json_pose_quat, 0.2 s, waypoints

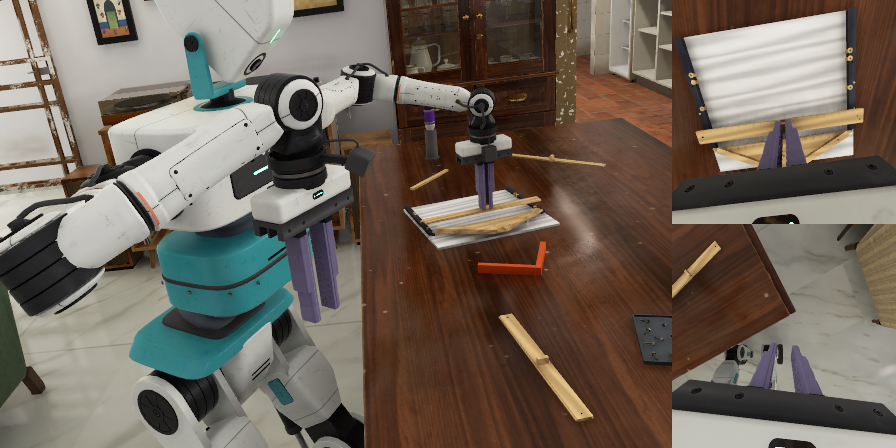R 376 -242 268, 0 0 -100, -16 -99 0, 27. L 291 661 52, 0 1 -100, 75 66 0, 7. Base. Camera 795 -831 663, -50 78 -37, 86 49 -13
{"right": {"position": [0.376, -0.242, 0.268], "rotation": [0.001, -0.997, 0.078, 0.000], "gripper": 0.027}, "left": {"position": [0.291, 0.661, 0.052], "rotation": [0.004, -0.412, -0.911, -0.004], "gripper": 0.007}, "base": [0.000, 0.000, 0.000]}

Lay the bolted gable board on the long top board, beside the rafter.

{"left": {"position": [0.291, 0.661, 0.047], "gripper": 0.000}}
